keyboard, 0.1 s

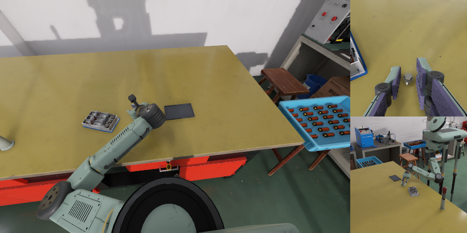R -214 514 462, -56 55 61, 71 -6 70, 22. Base. Camera 547, 0 77 63, 100 0 0

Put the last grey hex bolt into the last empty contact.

> a1 r1 k2 q1 l3
